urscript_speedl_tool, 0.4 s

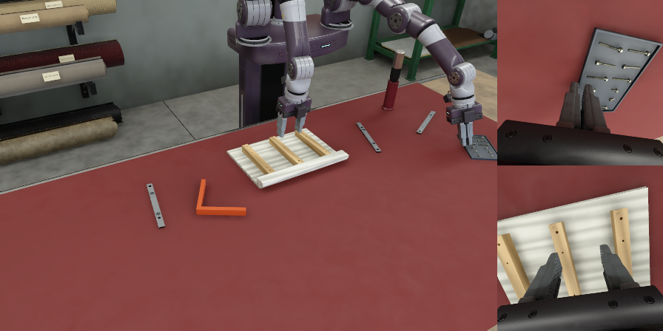R 139 708 1193, -6 99 12, 89 0 46, 56. L 726 756 1215, 25 94 -25, 97 -26 -1, 8. Base. Camera 1543, 1 58 81, 100 -1 0

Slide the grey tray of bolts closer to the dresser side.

speedl(in_tool([0.000, 0.000, 0.000, 0.00, 0.00, 0.00]), a=5) # right
rq_move(103) # right
speedl(in_tool([0.004, -0.005, 0.016, 0.00, 0.00, 0.00]), a=5) # left
rq_move(231) # left
set_base([0.000, 0.000, 0.000])
